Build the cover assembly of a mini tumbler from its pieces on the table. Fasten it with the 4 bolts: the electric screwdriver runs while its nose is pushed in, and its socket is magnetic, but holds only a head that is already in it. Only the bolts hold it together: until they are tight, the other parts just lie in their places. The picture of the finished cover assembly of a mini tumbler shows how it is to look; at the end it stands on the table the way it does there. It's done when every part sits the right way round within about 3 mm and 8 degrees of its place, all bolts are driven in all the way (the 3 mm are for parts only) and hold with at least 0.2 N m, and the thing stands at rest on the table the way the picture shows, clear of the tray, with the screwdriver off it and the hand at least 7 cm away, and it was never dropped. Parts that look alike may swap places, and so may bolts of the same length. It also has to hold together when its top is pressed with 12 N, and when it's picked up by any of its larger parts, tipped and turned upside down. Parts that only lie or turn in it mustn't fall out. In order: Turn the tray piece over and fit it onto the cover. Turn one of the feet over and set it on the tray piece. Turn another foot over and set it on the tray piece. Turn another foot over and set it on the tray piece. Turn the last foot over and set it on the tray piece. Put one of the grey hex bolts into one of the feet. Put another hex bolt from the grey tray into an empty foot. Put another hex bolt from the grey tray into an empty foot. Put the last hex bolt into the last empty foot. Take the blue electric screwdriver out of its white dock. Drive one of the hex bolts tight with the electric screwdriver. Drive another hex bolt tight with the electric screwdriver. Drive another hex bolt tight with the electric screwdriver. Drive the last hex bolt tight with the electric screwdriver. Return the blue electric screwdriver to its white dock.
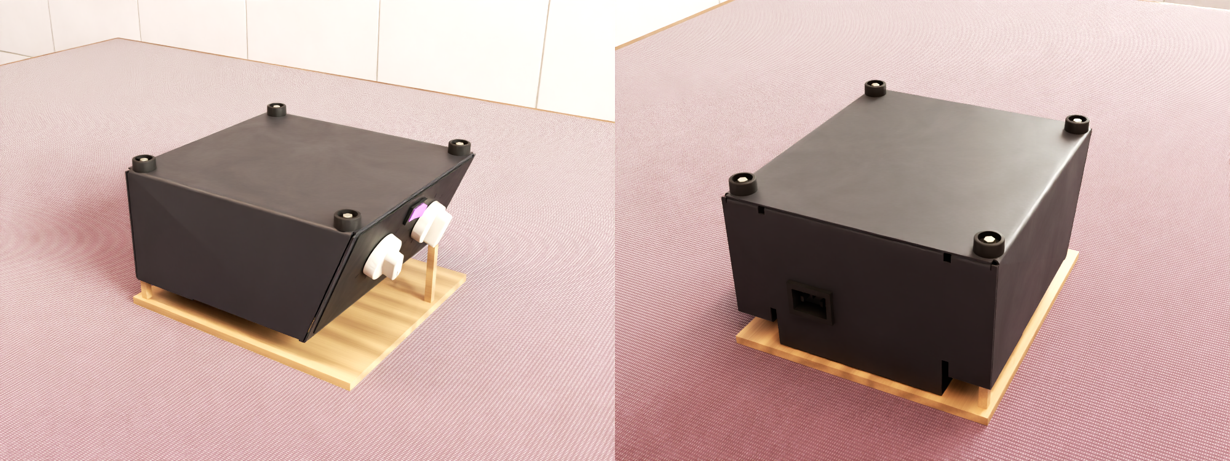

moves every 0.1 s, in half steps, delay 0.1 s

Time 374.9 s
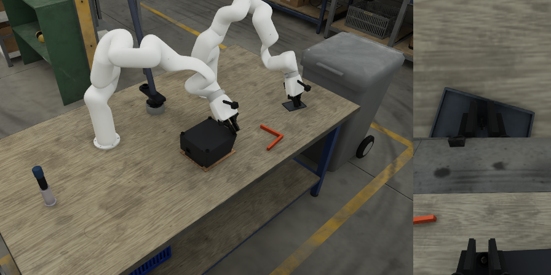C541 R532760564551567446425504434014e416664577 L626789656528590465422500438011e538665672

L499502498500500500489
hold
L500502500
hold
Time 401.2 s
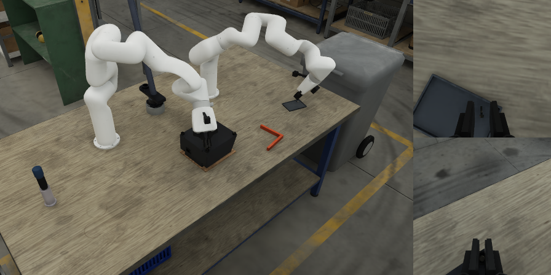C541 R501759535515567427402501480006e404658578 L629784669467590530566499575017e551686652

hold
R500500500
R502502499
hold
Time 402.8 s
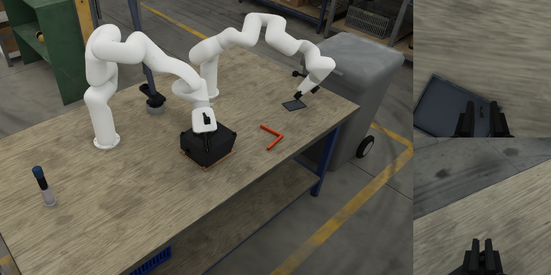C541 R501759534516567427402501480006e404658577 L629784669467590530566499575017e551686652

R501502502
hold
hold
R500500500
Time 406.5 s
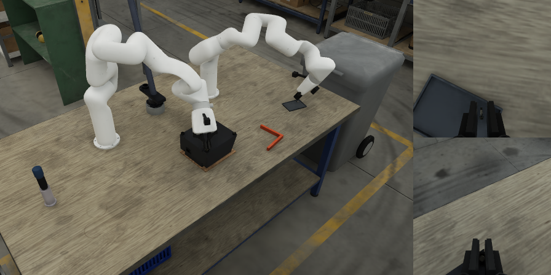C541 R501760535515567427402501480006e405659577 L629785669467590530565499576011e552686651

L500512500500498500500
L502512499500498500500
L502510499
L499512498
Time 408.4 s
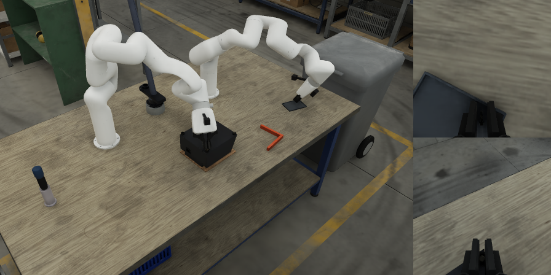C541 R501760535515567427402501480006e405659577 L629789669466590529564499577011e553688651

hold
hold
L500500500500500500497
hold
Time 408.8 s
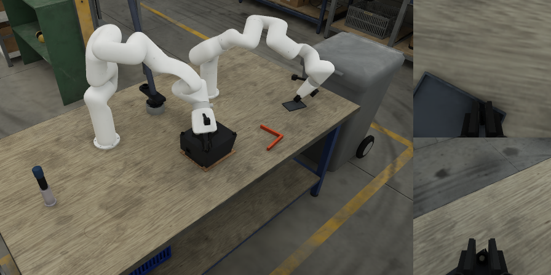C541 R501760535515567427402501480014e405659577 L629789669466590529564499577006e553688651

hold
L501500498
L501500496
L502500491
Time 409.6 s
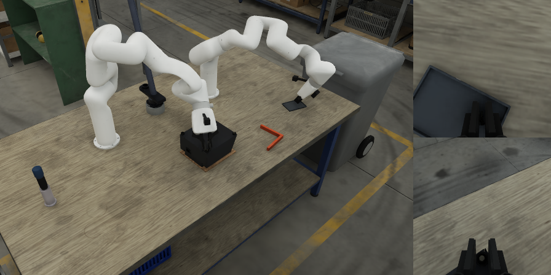C541 R501760535515567427402501480014e405659577 L629789667466590529564499577006e553689650

hold
hold
hold
L496500501
L495500504
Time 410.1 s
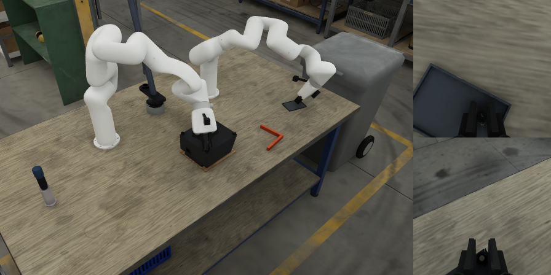C541 R501760535515567427402501480014e405659577 L629789666466590529564499577011e553689650

L493500506
L494500508
L495500505
hold
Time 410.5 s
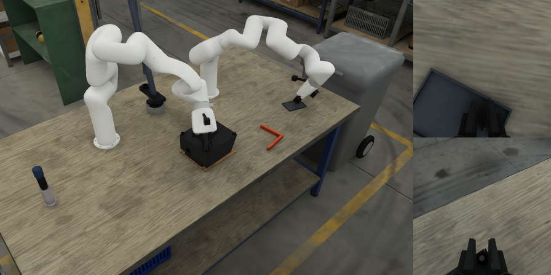C541 R501760535515567427402501480014e405659577 L628789667466590529564500577011e553688651

hold
L500500500500500500489
hold
hold
hold
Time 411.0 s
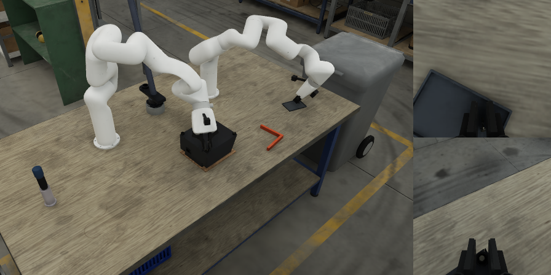C541 R501760535515567427402501480014e405659577 L628789667466590529564500577003e552688650

hold
hold
hold
hold
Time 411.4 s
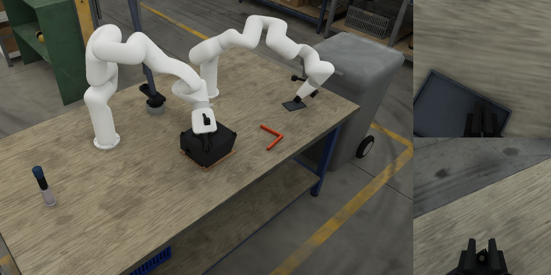C541 R501760535515567427402501480014e405659577 L628789667466590529564500577002e552688650

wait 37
R500498500
R500494500 L500494500
R502486501 L498486499500502500500
R507476511500496500500 L490474492497508503500
R515466525500490500500 L476468482494518510500
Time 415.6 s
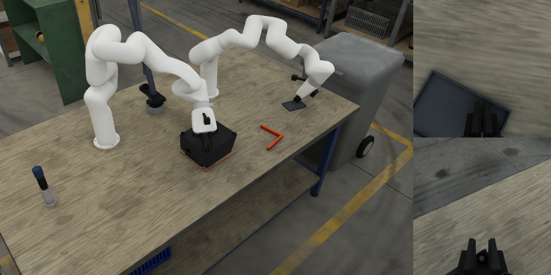C541 R501758535515567427402501480014e404658578 L628788667467590529565500576002e551687651

R523464548498480501500 L459464470490532517500
R529464562498472501504 L442466456485542523500
R538462579498464499500 L431468446482552526500
R544460583498462499500 L428470441479558529500
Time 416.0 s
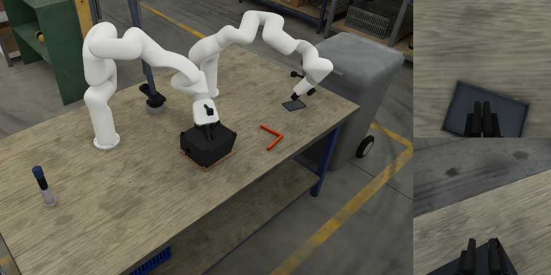C541 R506751545527566430406501465018e398656581 L619781660463588530580514558002e545679652

R544466594498460501500 L425468438477560531500
R545466596499460498500 L422466441476558534500
R544464594499460498500 L419464437474556534500
R547464597498458499500 L420466441474556532500
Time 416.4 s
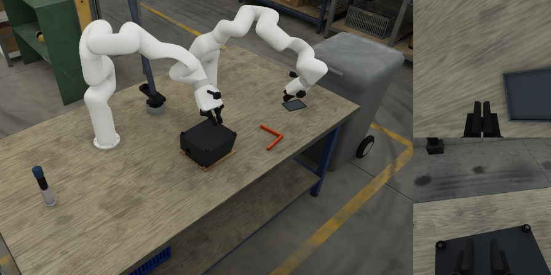C541 R514743564546565439419501441018e395655583 L604774647458585532591539516002e538673654

R547464597498458499503 L423466444474556532500
R546468593499460498503 L425466446472556533500
R542470586499464498503 L422466442472554535500
R537476575499468498503 L422468441472552535500
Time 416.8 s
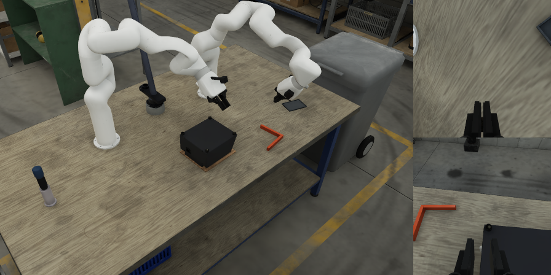C541 R523736584562564454440501420021e395655584 L588767635452582533577557471002e533668657

R526484551499478498496 L423468438470552533500
R517492533500486500500 L421466439466554534500
R508496514500492500500 L420466441466552536500
L418466444466550536500
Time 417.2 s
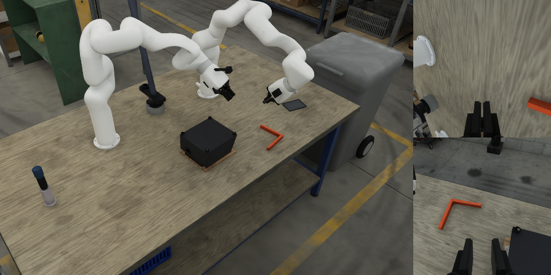C541 R527733594568563463452500412017e397656584 L570760621446577534541559430002e529666658

L415466440466548536500
L417464438466548534500
L418466435464548537500
L422468436462546537500
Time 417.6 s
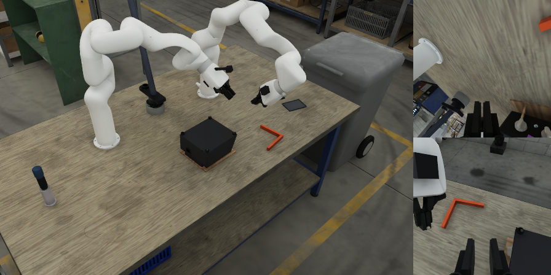C541 R527733594568563463452500412017e397656584 L555753609441573535504546411002e527666657

L428470441462544537500
L427470439460544536500
L433472444463540533500
L439476452471534529500
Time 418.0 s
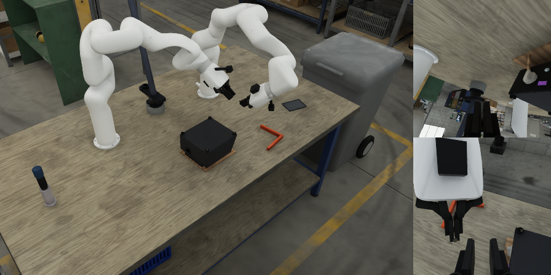C541 R527733594568563463452500412017e397656584 L541747596435568535466517407002e527667654

L454482467479524522500
L472490481487514512500
L490498492493504506500
L495498497
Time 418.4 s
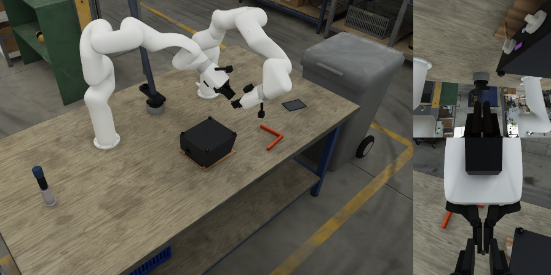C541 R527733594568563463452500412017e397656584 L533744590433564537451499413002e527668652

hold
hold
hold
hold
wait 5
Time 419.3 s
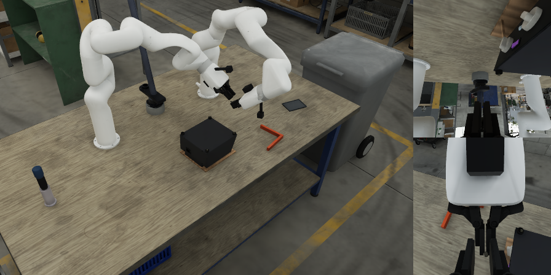C541 R527733594568563463452500412017e397656584 L532744590432564536451498413002e527668652

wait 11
R499502498500500500503
R501506496500500500503
R504510493500500500496
R504514491
R504512493
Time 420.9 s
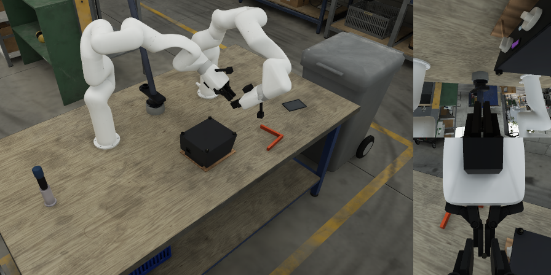C541 R528735593568563463452500412013e398656584 L532744590432564536451498413002e527668653

R503510495
R504506499
R502502499
hold
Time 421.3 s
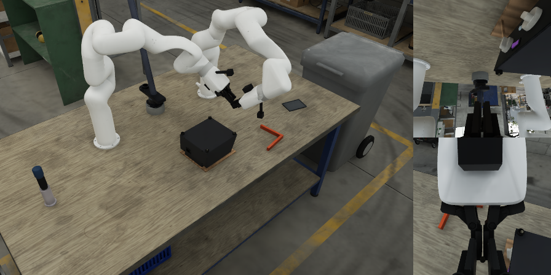C541 R528736592568563463452500412013e399656584 L532744590432564536451498413002e527668653

hold
R500500500500500500487
hold
hold
hold
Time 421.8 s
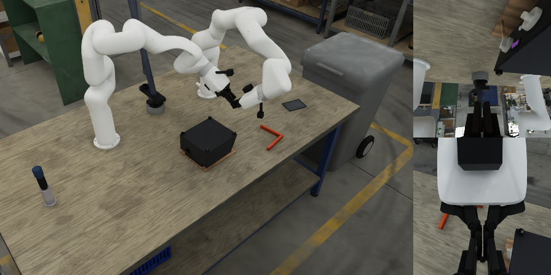C541 R528736592568563463452500412007e399656584 L532744590432564536451498413002e527668653

hold
hold
hold
hold
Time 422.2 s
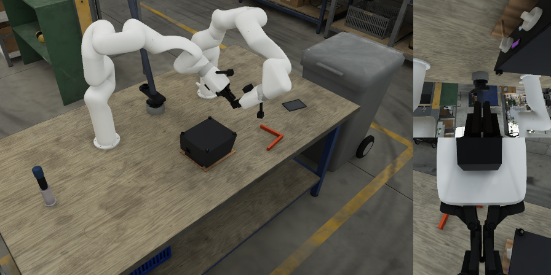C541 R528736592568563463452500412006e399656584 L532744590432564536451498413002e527668653

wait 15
L500500500500500500514
L500500500500500500508
hold
hold
hold
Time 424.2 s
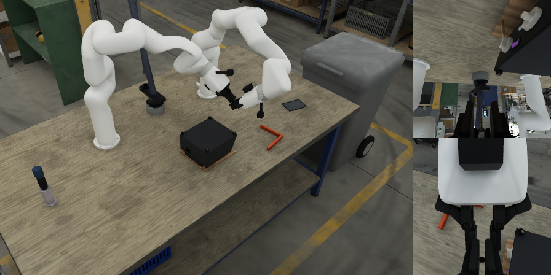C541 R528736592568563463452500412006e399656584 L532744590432564536451498413013e527668652

hold
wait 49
R498498501 L501502498
R496494501 L505506496
R487492497502504499500 L513510501497500497500
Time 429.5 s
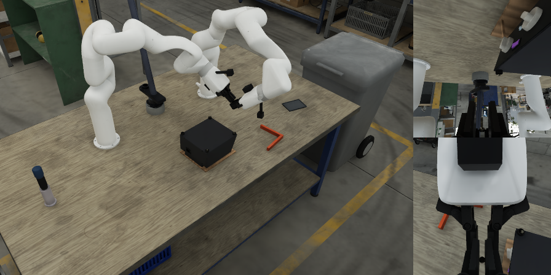C541 R528736592568563463452500412006e398656584 L533744590432564536451498413014e527669652

R473492493502510501500 L522510504495498491500
R455500481503518503500 L533502516489496482500
R439512473503524503500 L546496531484494471500
R424526465505532503500 L558482546476490457500
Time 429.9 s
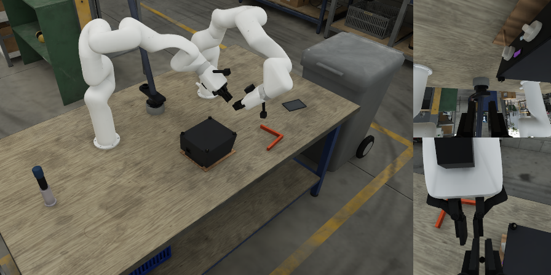C541 R522735590564564459445502417006e392655585 L538746592438571532453498412014e524664658

R417532462505538505500 L563472557473488447500
R417536462505540505500 L565466565472488441500
R418538464505540503500 L568462566471488439500
R418538464502540501500 L561464558475490445500
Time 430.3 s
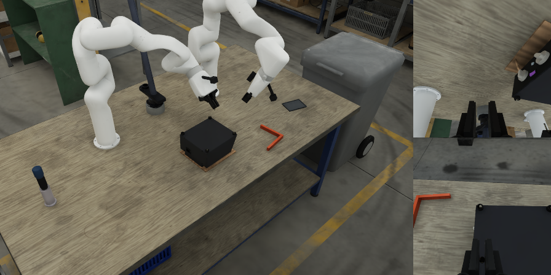C541 R506742581551567446425503433006e385654587 L550740604466593513459498409014e510654683

R413536464501542502500 L555466549478490450500
R413534464501542502500 L541476536486492462500
R412532466498540501500 L530482525491496474500
R420530466498538501500 L514490515496498485500
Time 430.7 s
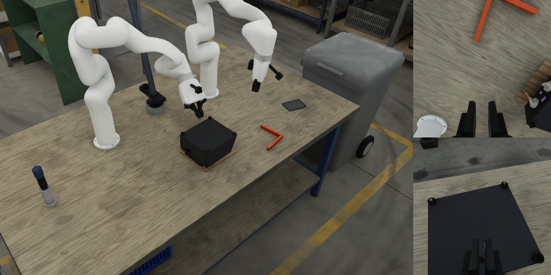C541 R488749573533568435410504457006e380654588 L560734613496600500465498406014e499654699

R427528468498534499500
R445522472498528499500 L500500500499500498500
R464516481498518501500
R482508488
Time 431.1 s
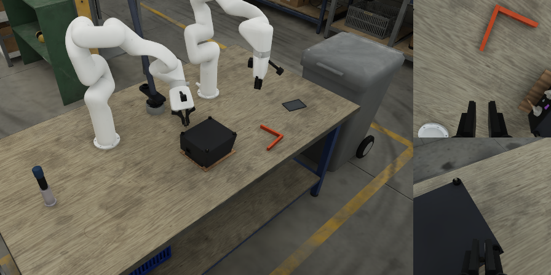C541 R475754567519567428403504478006e378654589 L562733615501600498465499406014e498654700

R493504496 L500500500
hold
hold
hold
hold
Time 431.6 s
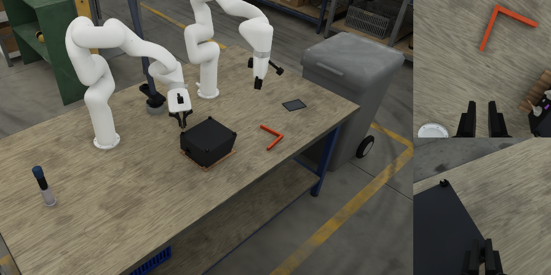C541 R473755566517567428402504480006e378654589 L562733615501600498465499406014e498654700

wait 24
R499500498
R498502494
R498504492
R497504490
R500504492
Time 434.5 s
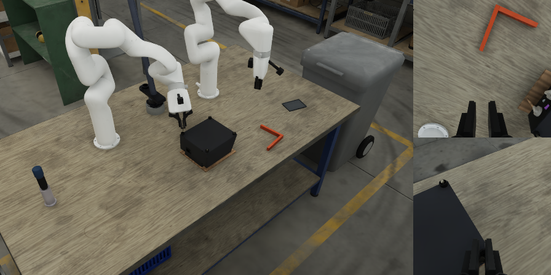C541 R473756565517567428402504480006e378654588 L562733615501600498465499406014e498654700

R498504492
R499504496
R497506497
R499506496
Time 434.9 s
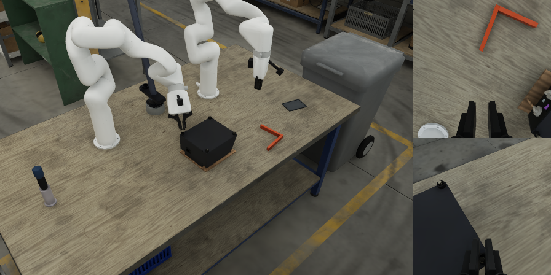C541 R473757563517567428402504480006e378654588 L562733615501600498465499406014e498654700

R499508498
hold
R501504502
R500504500
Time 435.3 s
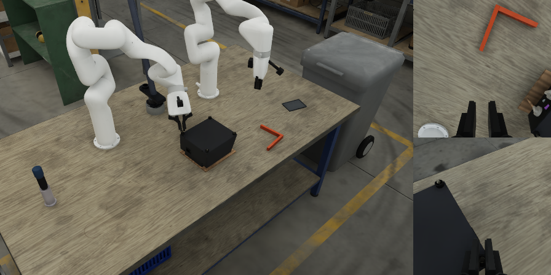C541 R473758563517567428402504480006e379654588 L562733615501600498465499406014e498654700

R500504500
R500504500
hold
R500500500
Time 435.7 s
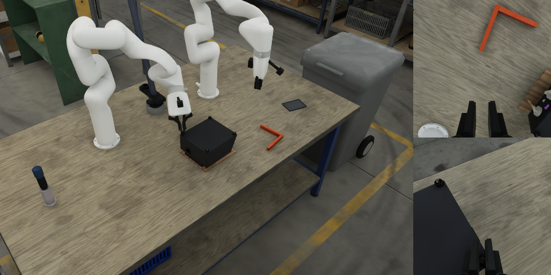C541 R473758563517567428402504480006e380654588 L562733615501600498465499406014e498654700

hold
hold
hold
hold
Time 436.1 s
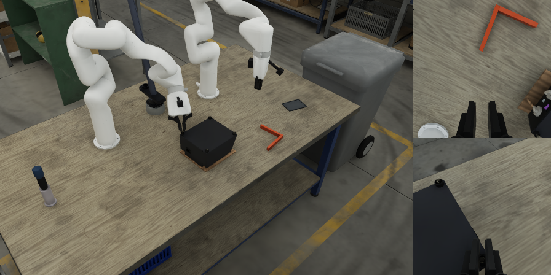C541 R473758563517567428402504480006e380654588 L562733615501600498465499406014e498654700

hold
hold
hold
R501500502
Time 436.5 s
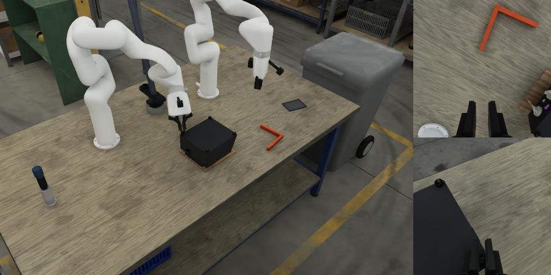C541 R473758563517567428402504480006e380654588 L562733615501600498465499406014e498654700

R501502502
R501504502
hold
R500504500500500500500
R499504502
R499502502
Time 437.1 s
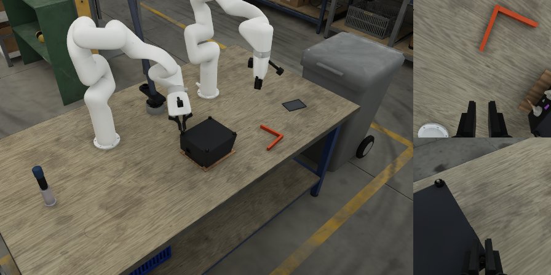C541 R473758563517566427402504480006e380654588 L562733615501600498465499406014e498654700

hold
R501502502
hold
R502502499
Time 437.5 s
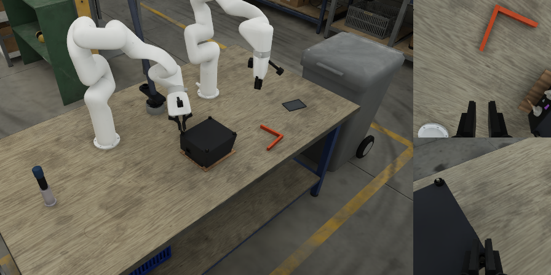C541 R473759564517567427402504480006e380654588 L562733615501600498465499406014e498654700

R502502499
R502504499
hold
R500504500
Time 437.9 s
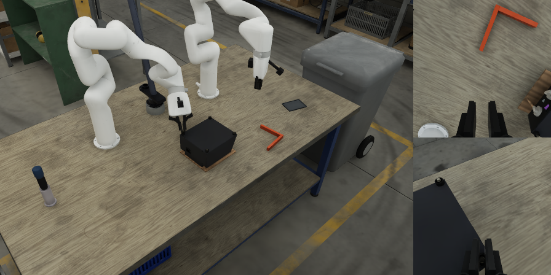C541 R473759564517567427402504480006e381654588 L562733615501600498465499406014e498654700

hold
R498502499
hold
hold
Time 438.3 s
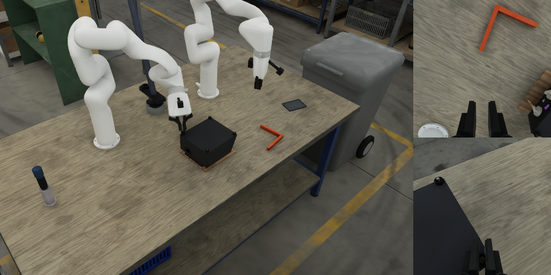C541 R473759563517567428402504480006e381654588 L562733615501600498465499406014e498654700

R500500500
hold
hold
hold
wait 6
